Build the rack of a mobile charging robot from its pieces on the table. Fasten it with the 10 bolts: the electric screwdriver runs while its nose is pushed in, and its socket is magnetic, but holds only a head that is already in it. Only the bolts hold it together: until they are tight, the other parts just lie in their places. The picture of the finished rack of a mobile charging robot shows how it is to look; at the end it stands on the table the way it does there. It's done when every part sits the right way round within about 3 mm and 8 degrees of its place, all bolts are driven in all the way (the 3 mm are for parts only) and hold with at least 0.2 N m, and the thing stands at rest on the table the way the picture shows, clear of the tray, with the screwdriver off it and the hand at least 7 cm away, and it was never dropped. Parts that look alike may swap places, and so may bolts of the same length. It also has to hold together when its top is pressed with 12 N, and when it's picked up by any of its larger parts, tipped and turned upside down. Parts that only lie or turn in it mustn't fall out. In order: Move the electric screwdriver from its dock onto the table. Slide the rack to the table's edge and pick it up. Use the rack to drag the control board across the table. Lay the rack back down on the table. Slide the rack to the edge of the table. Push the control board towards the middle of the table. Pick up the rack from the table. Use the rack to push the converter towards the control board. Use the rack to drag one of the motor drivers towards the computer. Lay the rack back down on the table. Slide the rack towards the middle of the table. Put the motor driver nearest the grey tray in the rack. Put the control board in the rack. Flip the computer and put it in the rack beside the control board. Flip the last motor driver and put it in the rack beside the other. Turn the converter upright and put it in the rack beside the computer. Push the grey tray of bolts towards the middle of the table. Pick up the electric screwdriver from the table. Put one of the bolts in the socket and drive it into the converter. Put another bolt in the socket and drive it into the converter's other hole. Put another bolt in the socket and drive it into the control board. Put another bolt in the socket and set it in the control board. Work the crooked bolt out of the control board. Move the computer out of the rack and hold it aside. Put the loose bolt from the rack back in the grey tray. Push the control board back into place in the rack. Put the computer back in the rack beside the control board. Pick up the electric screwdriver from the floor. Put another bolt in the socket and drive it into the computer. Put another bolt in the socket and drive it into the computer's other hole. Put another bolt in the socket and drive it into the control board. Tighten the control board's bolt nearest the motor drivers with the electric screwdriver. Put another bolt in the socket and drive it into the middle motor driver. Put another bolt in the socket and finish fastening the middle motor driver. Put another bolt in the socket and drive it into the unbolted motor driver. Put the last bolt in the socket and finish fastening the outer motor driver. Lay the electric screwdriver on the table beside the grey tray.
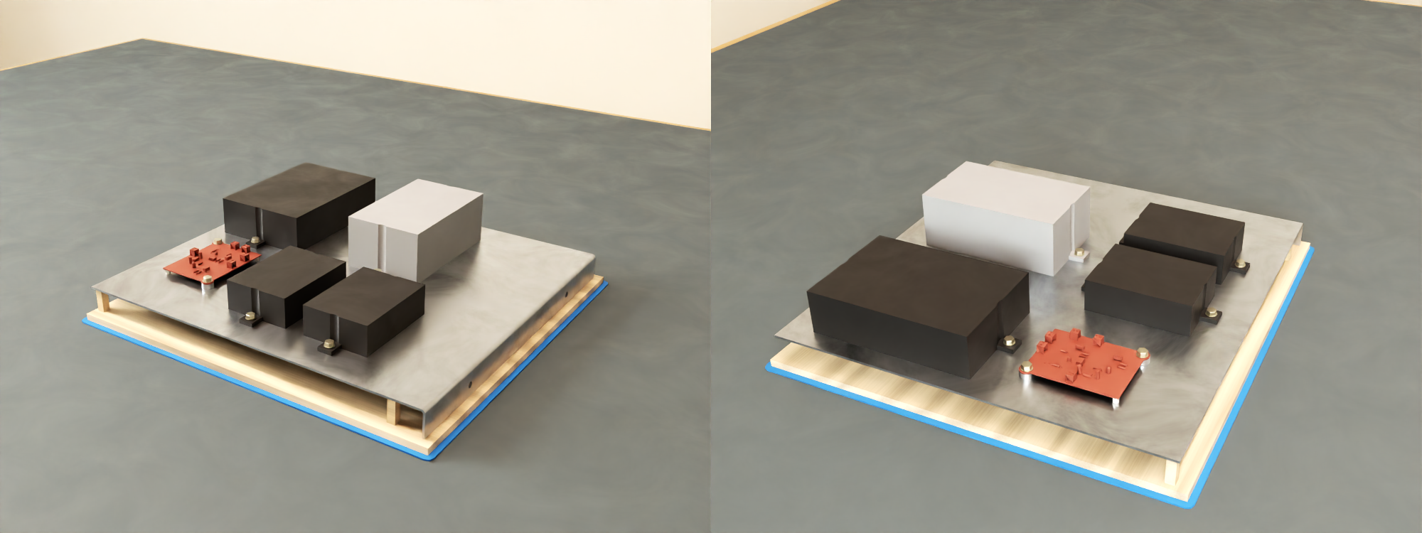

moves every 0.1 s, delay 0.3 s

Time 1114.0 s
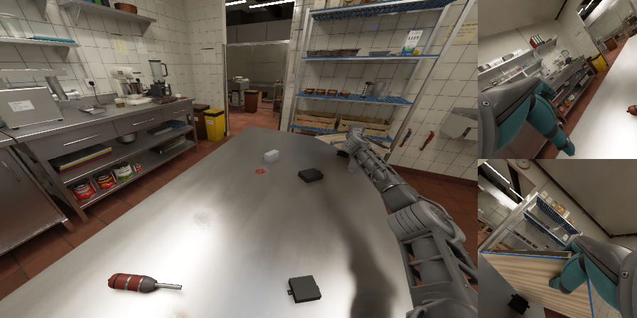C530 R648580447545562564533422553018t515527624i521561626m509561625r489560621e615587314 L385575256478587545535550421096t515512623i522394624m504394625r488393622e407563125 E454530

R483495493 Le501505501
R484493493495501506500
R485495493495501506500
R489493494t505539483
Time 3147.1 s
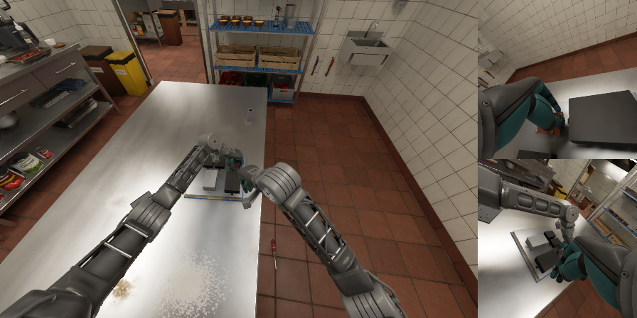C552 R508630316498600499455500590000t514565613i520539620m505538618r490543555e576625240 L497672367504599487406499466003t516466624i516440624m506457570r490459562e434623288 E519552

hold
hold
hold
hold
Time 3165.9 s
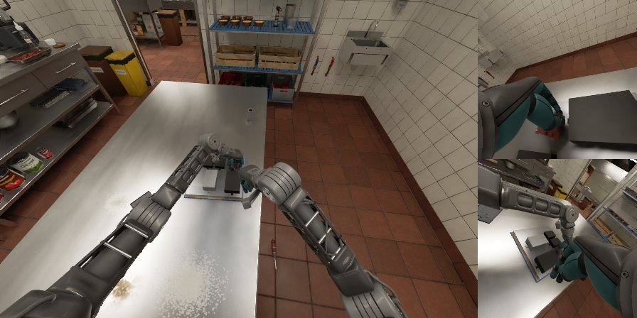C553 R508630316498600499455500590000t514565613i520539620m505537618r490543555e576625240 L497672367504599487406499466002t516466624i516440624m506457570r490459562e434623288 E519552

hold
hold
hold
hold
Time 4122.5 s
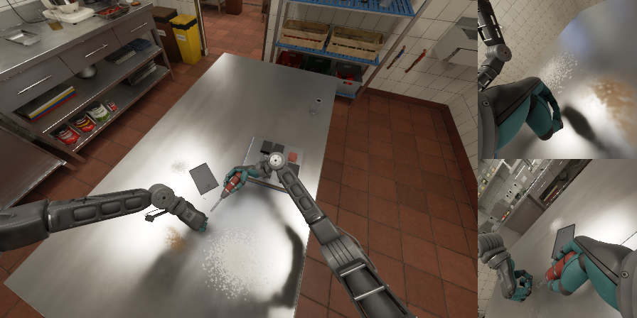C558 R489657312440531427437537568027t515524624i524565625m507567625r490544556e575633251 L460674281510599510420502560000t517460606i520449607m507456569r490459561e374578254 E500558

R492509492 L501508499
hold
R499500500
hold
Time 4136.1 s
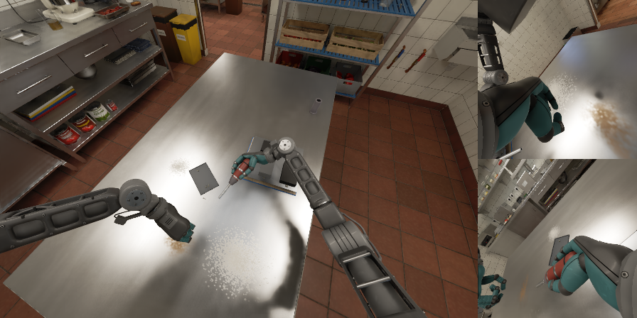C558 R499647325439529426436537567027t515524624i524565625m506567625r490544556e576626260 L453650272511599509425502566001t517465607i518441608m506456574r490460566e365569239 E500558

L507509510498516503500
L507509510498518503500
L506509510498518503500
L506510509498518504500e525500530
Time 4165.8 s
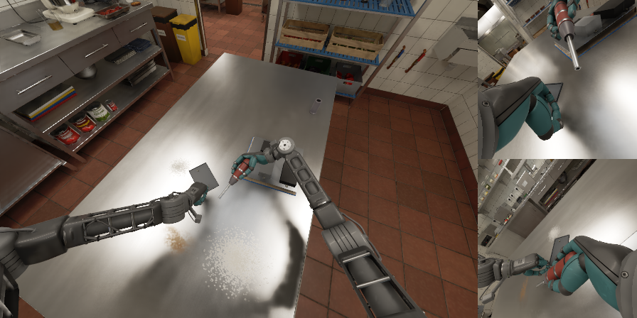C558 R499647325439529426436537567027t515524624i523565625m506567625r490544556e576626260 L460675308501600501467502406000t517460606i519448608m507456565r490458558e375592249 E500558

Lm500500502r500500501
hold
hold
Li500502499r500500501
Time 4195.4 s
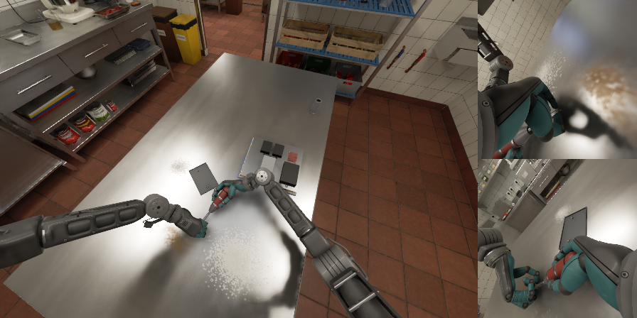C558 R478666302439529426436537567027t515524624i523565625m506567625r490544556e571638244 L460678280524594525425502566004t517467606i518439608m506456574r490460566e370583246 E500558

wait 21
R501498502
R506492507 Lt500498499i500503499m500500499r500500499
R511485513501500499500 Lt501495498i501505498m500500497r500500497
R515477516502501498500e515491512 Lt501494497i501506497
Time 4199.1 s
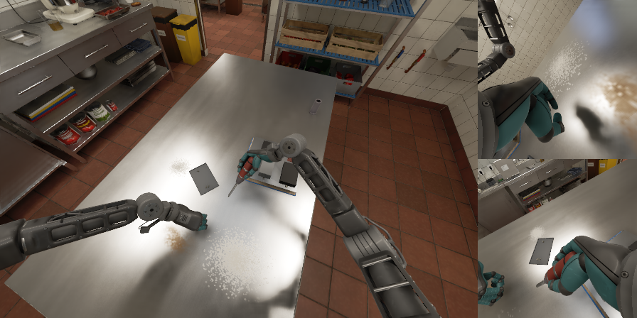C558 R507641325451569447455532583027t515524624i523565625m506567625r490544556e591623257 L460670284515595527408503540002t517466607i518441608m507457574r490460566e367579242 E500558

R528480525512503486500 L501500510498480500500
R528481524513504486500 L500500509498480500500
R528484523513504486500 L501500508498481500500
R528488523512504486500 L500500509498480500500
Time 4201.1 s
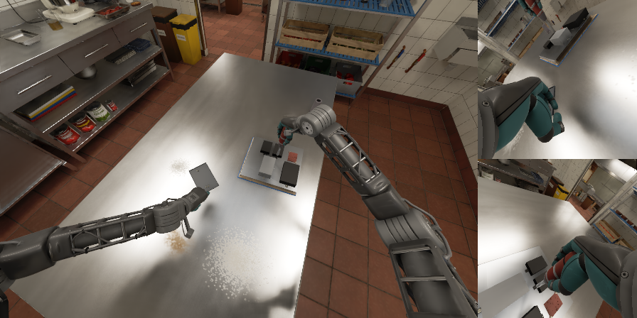C558 R547632359499600497480503598027t515524624i523565625m506567625r490544556e603605264 L459670302488599511444502417002t517466607i518441608m507457574r490460566e371593243 E500558

L502500509499481498500
R500499501 L501500509499481499500
L500500509499480499500
L501499510500481498500
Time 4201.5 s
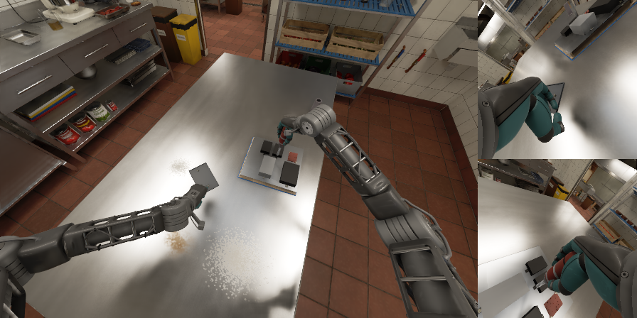C558 R547632359499600497480503598027t515524624i523565625m506567625r490544556e603605264 L460670305489599507470503405002t517466607i518441608m507457574r490460566e375598246 E500558

L501499511500481498500
L501499510500481498500
L501500509500480498500e515508510
L501499508501481498500
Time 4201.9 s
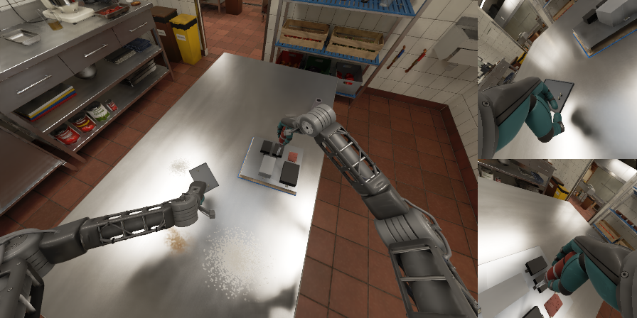C558 R547632359499600497480503598027t515524624i523565625m506567625r490544556e603605264 L460669309490599502497502400002t517466607i518441608m507457574r490460566e380602250 E500558

L501499508501481499500
L501500508501481499500
L501500508501480499500
L501500508501481498500
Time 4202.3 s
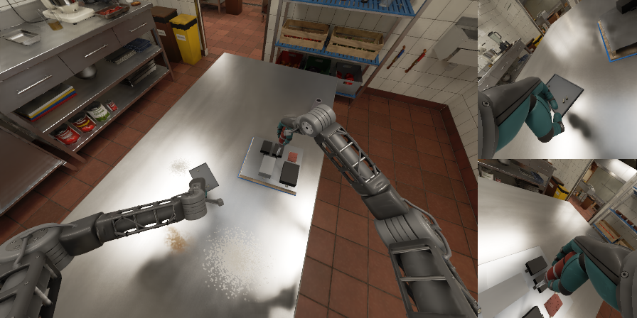C558 R547632359499600497480503598027t515524624i523565625m506567625r490544556e603605264 L460669312493600500525502403002t517466607i518441608m507457574r490460566e386606254 E500558

L501499508502481498500
L501499508501481499500e516507508
L501500508501481499500
L501499509501481498500
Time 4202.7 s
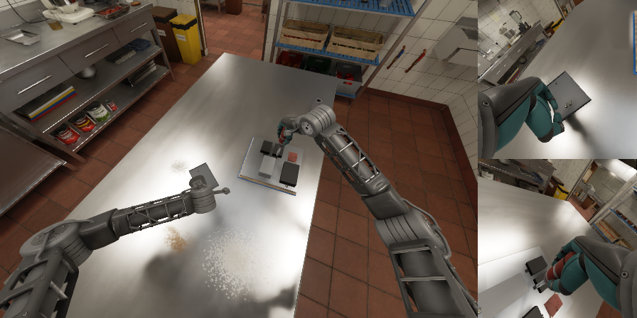C558 R547632359499600497480503598027t515524624i523565625m506567625r490544556e603605264 L461670315495600500550502414002t517466607i518441608m507457574r490460566e393610257 E500558

L501499507501483498500
L501500505501488499500
Rt501530490 L500500504501492500500
hold
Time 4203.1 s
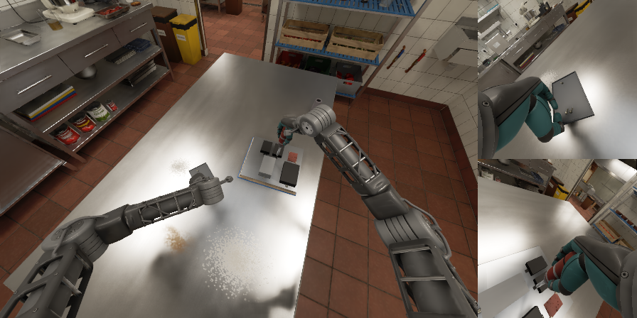C558 R547632359499600497480503598027t515524624i523565625m506567625r490544556e603605264 L461669319498600500572502431002t517466607i518441608m507457574r490460566e399613259 E500558

hold
hold
hold
hold
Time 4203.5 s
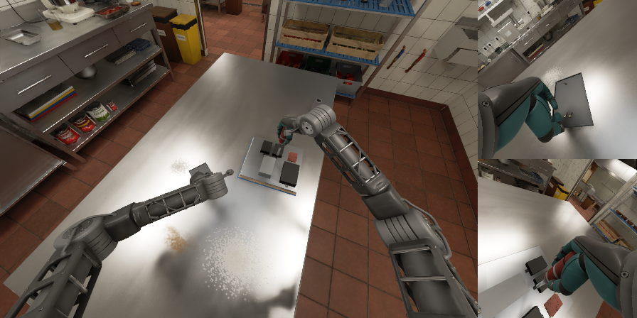C558 R547632359499600497480503598027t515524624i523565625m506567625r490544556e603605264 L461669320499600501581502441002t517466607i518441608m507457574r490460566e403615260 E500558

hold
hold
Rt503530490
hold
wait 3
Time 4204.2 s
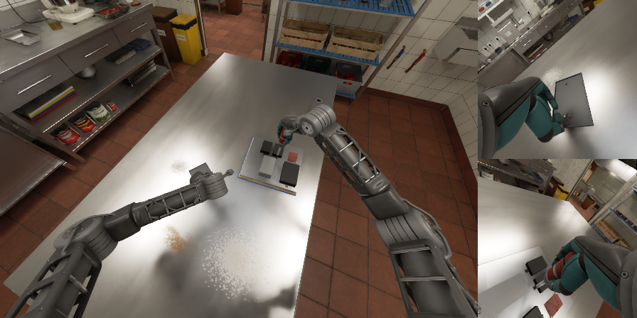C558 R547632359499600497480503598027t515524624i523565625m506567625r490544556e603605264 L461669320499600501580502441002t517466607i518441608m507457574r490460566e403615260 E500558

hold
hold
hold
hold
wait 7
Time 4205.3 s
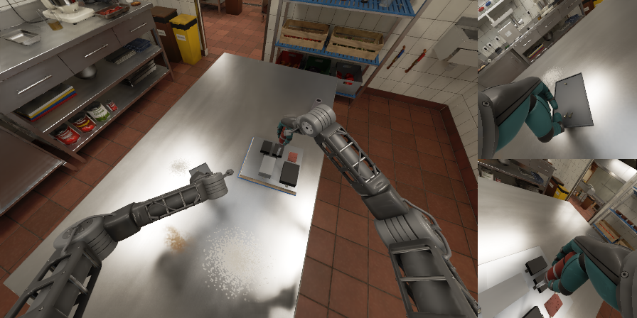C558 R547632359499600497480503598027t515524624i523565625m506567625r490544556e603605264 L461669320499600501580502441002t517466607i518441608m507457574r490460566e403615260 E500558

hold
hold
hold
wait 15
Rt503531489
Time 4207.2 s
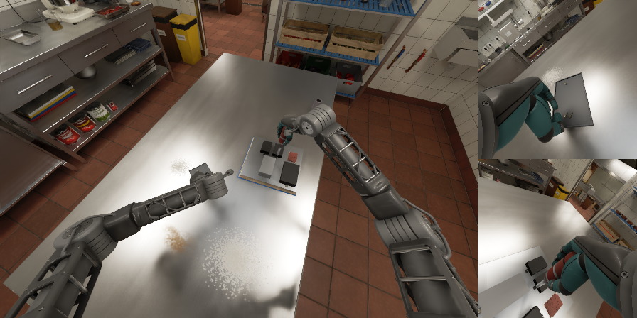C558 R547632359499600497480503598027t515524624i523565625m506567625r490544556e603605264 L461669320499600501580502441002t517466607i518441608m507457574r490460566e403615260 E500558

hold
hold
hold
hold
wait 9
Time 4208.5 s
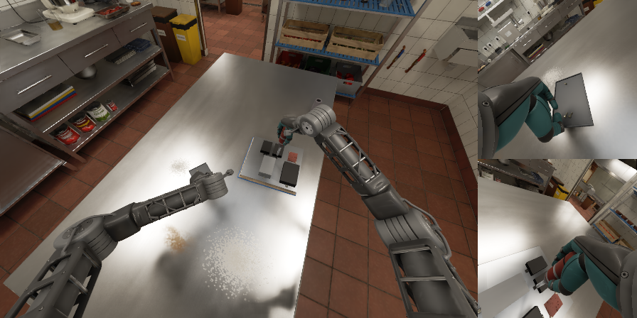C558 R547632359499600497480503598027t515524624i523565625m506567625r490544556e603605264 L461669320499600501580502441002t517466607i518441608m507457574r490460566e403615260 E500558

Rt504531489
hold
hold
hold
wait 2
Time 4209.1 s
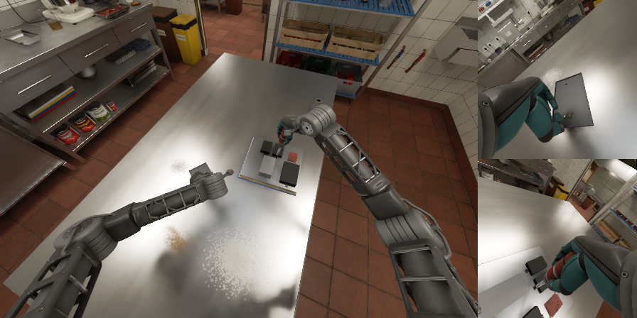C558 R547632359499600497480503598027t516524624i523565625m506566625r490544556e603605264 L461669320499600501580502441002t517466607i518441608m507457574r490460566e403615260 E500558

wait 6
Rt502531489
hold
hold
hold
hold
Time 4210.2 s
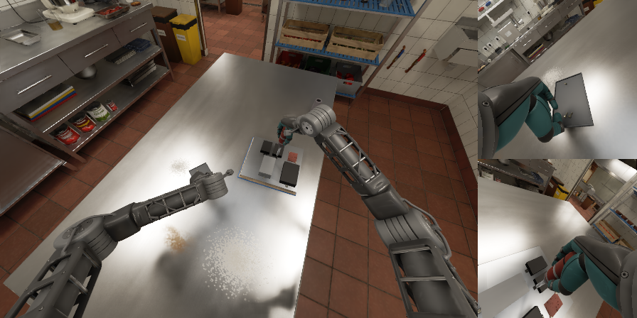C558 R547632359499600497480503598027t515524624i523565625m506567625r490544556e603605264 L461669320499600501580502441002t517466607i518441608m507457574r490460566e403615260 E500558

hold
hold
hold
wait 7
Ri498486496
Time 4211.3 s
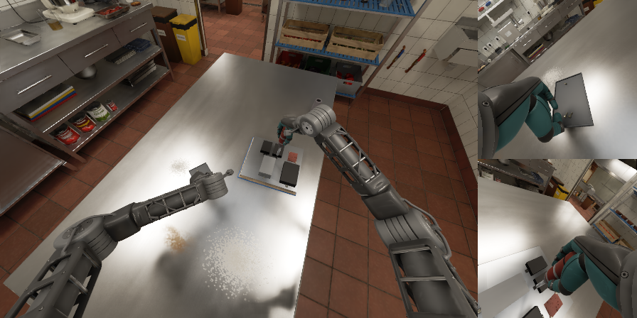C558 R547632359499600497480503598027t515524624i523565625m506567625r490544556e603605264 L461669320499600501580502441002t517466607i518441608m507457574r490460566e403615260 E500558

hold
hold
hold
hold
Ri498486495
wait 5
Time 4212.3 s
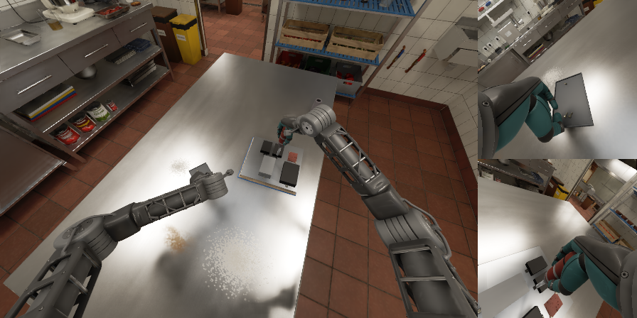C558 R547632359499600497480503598027t515524624i524565625m506567625r490544556e603605264 L461669320499600501580502441002t517466607i518441608m507457574r490460566e403615260 E500558

hold
hold
hold
hold
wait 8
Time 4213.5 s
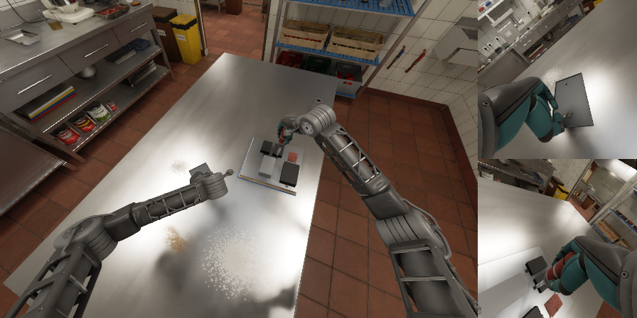C558 R547632359499600497480503598027t515524624i524565625m506567625r490544556e603605264 L461669320499600501580502441002t517466607i518441608m507457574r490460566e403615260 E500558

hold
hold
hold
hold
hold
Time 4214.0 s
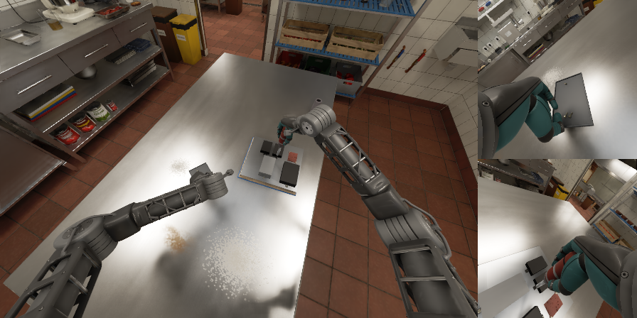C558 R547632359499600497480503598027t515524624i524565625m506567625r490544556e603605264 L461669320499600501580502441002t517466607i518441608m507457574r490460566e403615260 E500558

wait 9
R500499500
R500502500
R500506499
R500508500
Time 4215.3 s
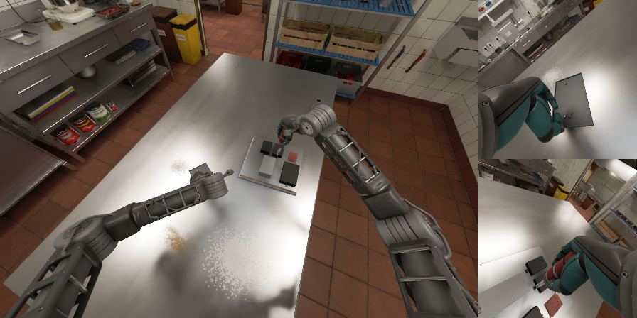C558 R547632359499600497480503598027t515524624i524565625m506567625r490544556e603605264 L461669320499600501580502441002t517466607i518441608m507457574r490460566e403615260 E500558

R500507501
R500504501
hold
hold
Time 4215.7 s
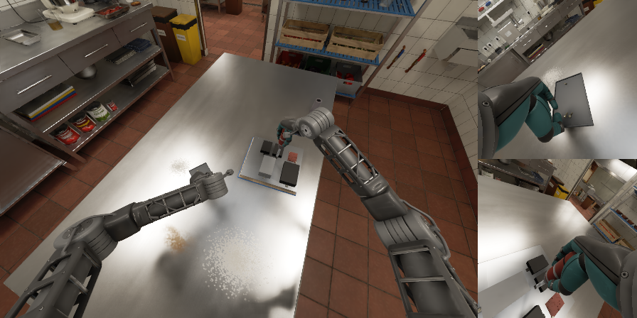C558 R547635359499600497480503598027t515524624i524565625m506567625r490544556e603606264 L461669320499600501580502441002t517466607i518441608m507457574r490460566e403615260 E500558

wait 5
R500500501
R500501502
R500502502
R500501501
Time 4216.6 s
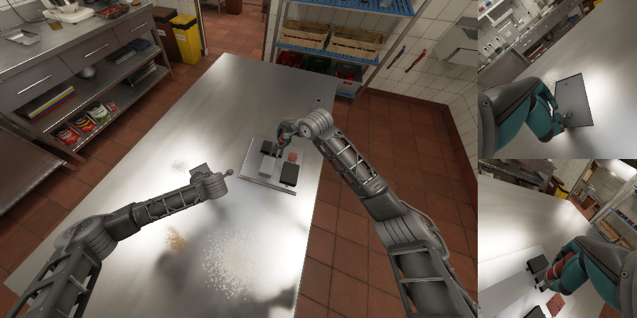C558 R547636359499600497480503598027t515524624i524565625m506567625r490544556e603606263 L461669320499600501580502441002t517466607i518441608m507457574r490460566e403615260 E500558

R500501500
hold
hold
R500498501
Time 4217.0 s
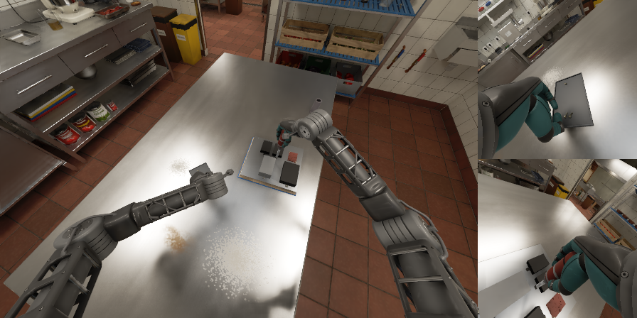C558 R547637360499600497480503598027t515524624i524565625m506567625r490544556e603607263 L461669320499600501580502441002t517466607i518441608m507457574r490460566e403615260 E500558

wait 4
R500499500
R500500500
R500501500
R500501501
hold
hold
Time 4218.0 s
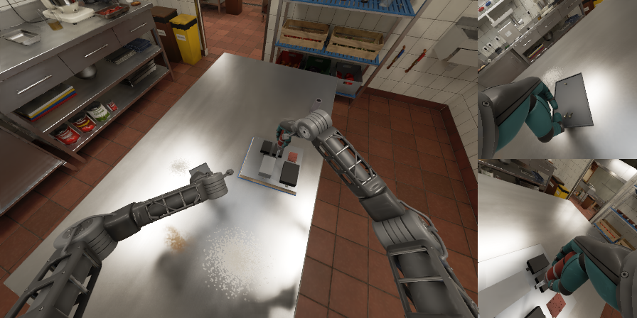C558 R547637360499600497480503598027t515524624i524565625m506567625r490544556e603607263 L461669320499600501580502441002t517466607i518441608m507457574r490460566e403615260 E500558

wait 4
Rt502531489
R500499500
R500502500
R501503500
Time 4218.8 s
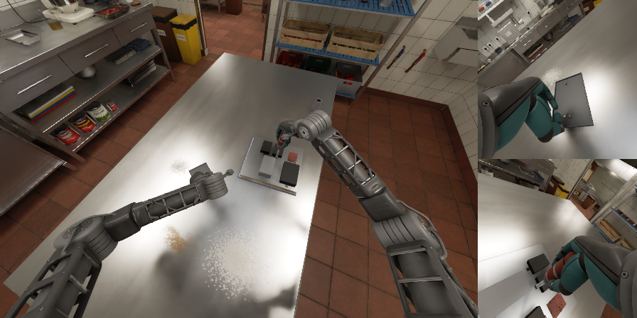C558 R547638360499600497480503598027t515524624i524565625m506567625r490544556e603607263 L461669320499600501580502441002t517466607i518441608m507457574r490460566e403615260 E500558

R501504500
R500505500
hold
R500505500
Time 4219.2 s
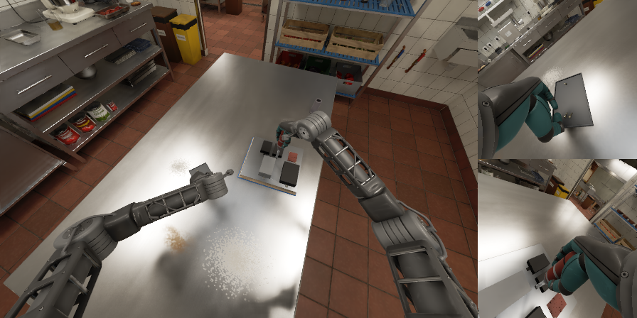C558 R547638360499600497480503598027t515524624i524565625m506566625r490544556e603607263 L461669320499600501580502441002t517466607i518441608m507457574r490460566e403615260 E500558

hold
R500505499
R500505499
hold
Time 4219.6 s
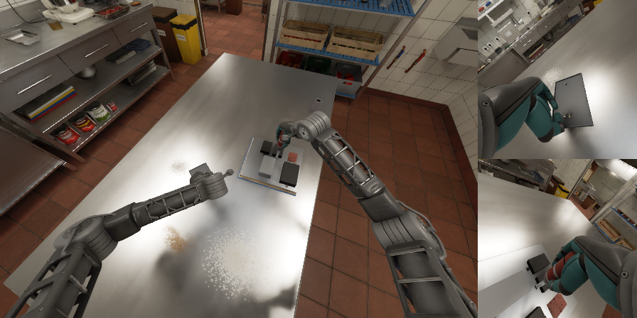C558 R547639360499600497480503598027t515524624i524565625m506566625r490544556e602607263 L461669320499600501580502441002t517466607i518441608m507457574r490460566e403615260 E500558

hold
R500506499
hold
hold
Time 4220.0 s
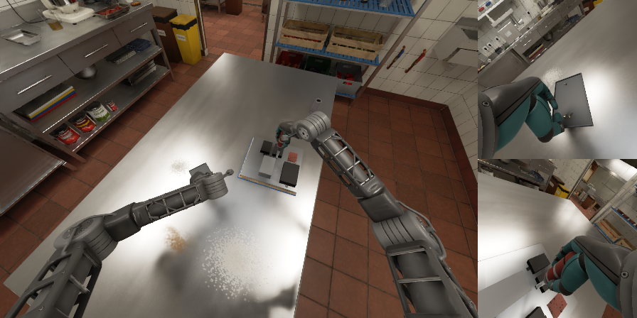C558 R547639360499600497480503598027t515524624i524565625m506566625r490544556e602607263 L461669320499600501580502441002t517466607i518441608m507457574r490460566e403615260 E500558

hold
R500506499
hold
hold
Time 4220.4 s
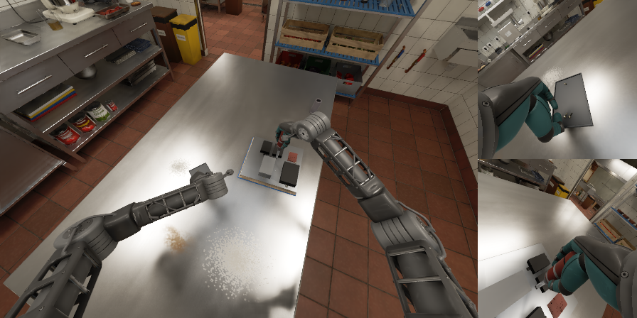C558 R547639360499600497480503598027t515524624i524565625m506566625r490544556e602608263 L461669321499600501580502441002t517466607i518441608m507457574r490460566e403615260 E500558

Rt503531489
R501506499
hold
hold
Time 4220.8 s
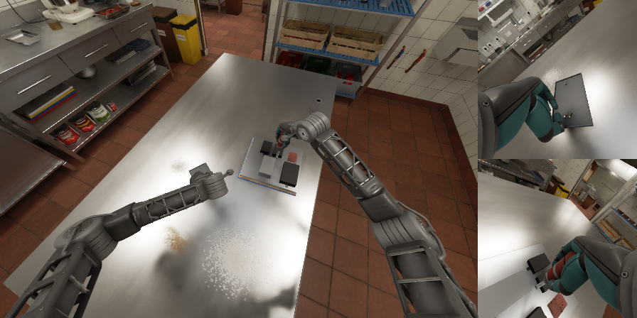C558 R547639360499600497480503598027t515524624i524565625m506566625r490544556e602608263 L461669321499600501580502441002t517466607i518441608m507457574r490460566e403615260 E500558

hold
R500506499
hold
hold
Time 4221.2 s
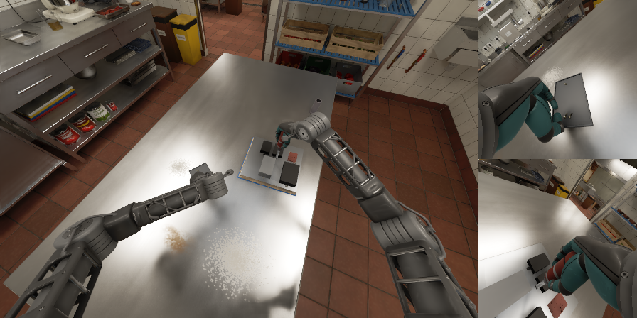C558 R547639360499600497480503598027t515524624i524565625m506566625r490544556e602608263 L461669321499600501580502441002t517466607i518441608m507457574r490460566e403615260 E500558

hold
R500506499
hold
hold
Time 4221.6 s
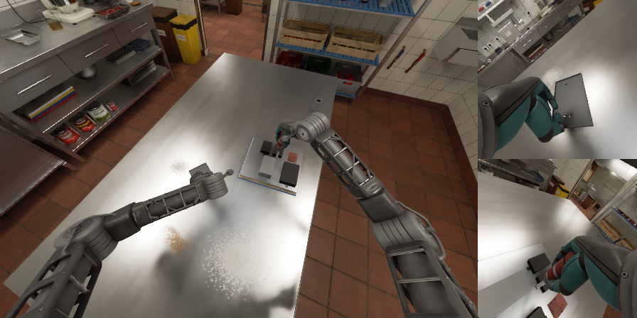C558 R547640360499600497480503598027t515524624i524565625m506566625r490544556e602608263 L461669321499600501580502441002t517466607i518441608m507457574r490460566e403615260 E500558

R501506499
hold
R501506499
R500506499
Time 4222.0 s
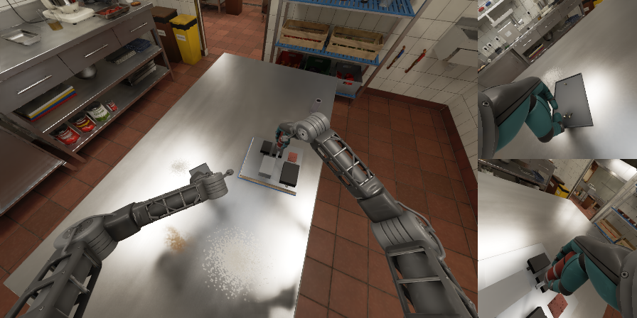C558 R547640360499600497480503598027t515524624i524565625m506566625r490544556e602608263 L461669321499600501580502441002t517466607i518441608m507457574r490460566e403615260 E500558

hold
R502506499t510532489i497490497
Rt511532489 L501500500
Ri498488496
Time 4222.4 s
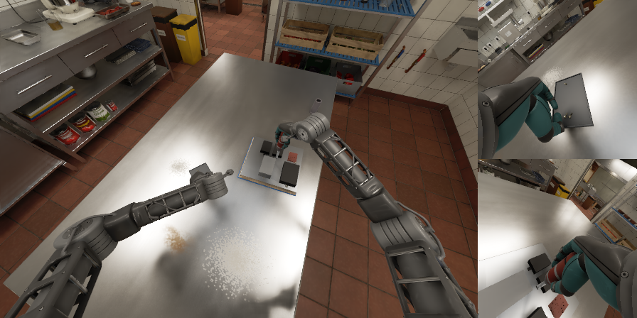C558 R547640360498600497479503598026t508523623i524563624m507567625r489544556e602608263 L461669320499600501580502441002t517466607i518441608m507457574r490460566e403615260 E500558

R500506499500501499500e474533491
Rt504532489m500486495
Rm500487495
hold
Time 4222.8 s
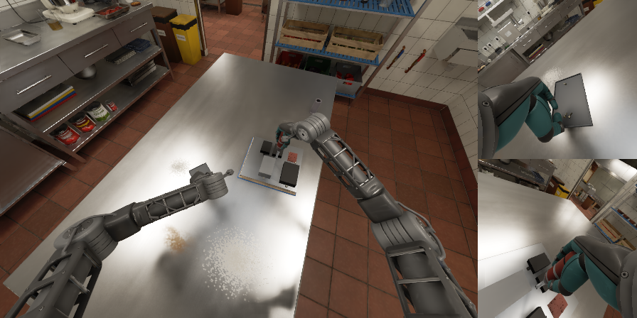C558 R547640360499600497479502598027t516523624i523565625m506566625r490544556e602608263 L461669321499600501580502441002t517466607i518441608m507457574r490460566e403615260 E500558

R502503499t511532489m499485494
R502499499
R500496499
R499494499
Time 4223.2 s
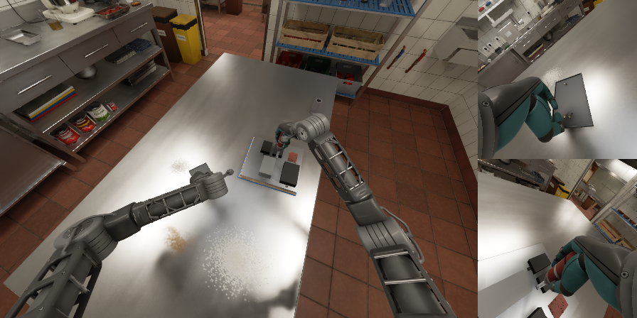C558 R547640360499600497479502598027t513523624i524564625m507567625r490544556e596616261 L462669321499600501580502441002t517466607i518441608m507457574r490460566e403615260 E500558

R499491499t504532489i497486496
R500488500t503531489
R500482501i498485495
R500480501t501531489
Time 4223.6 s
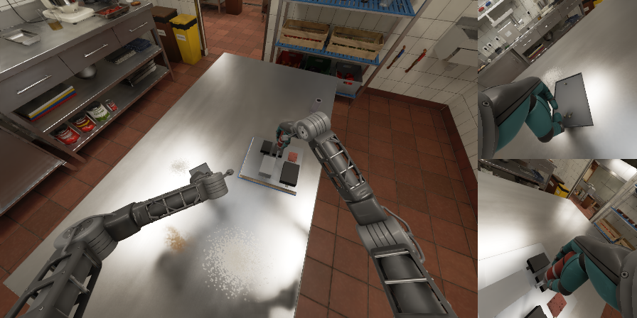C558 R547639360500600497480503598027t517524624i524566625m506567625r490544556e596615262 L461669320499600501580502441002t517466607i518441608m507457574r490460566e403615260 E500558

R500477500
R500478500
R500484500t500531489
R500492501
